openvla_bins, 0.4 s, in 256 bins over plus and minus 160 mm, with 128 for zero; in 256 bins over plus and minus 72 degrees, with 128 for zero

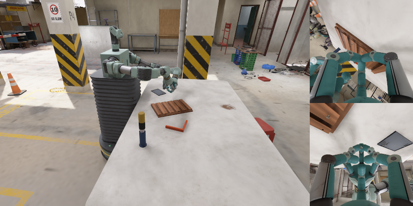R 143 -146 1512, 25 49 83, -59 -60 53, 13, tips 0 -15 133, 13 7 133, -12 8 132. L 146 -104 1542, -33 90 -29, 29 38 87, 0, tips 0 8 132, 7 -3 132, -7 -3 132. Base. Camera 702, 0 -88 -47

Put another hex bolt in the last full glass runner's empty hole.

130 143 141 128 128 128 24 128 128 128 128 128 128 128 128 128 128 128 128 128 128 128 0 128 128 128 128 128 128 128 128 128 128 128 128
